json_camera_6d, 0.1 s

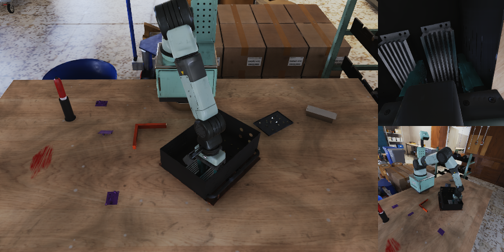R 73 170 1072, 5 76 64, 73 41 -54, 58. Camera 897, 0 -74 -67
{"arm": {"position": [0.073, 0.170, 1.072], "rotation": [0.681, -0.496, 0.538, 0.731, 0.414, -0.542], "gripper": 0.058}}

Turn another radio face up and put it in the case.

{"arm": {"position": [0.075, 0.171, 1.070], "rotation": [0.678, -0.495, 0.543, 0.734, 0.407, -0.544], "gripper": 0.061}}
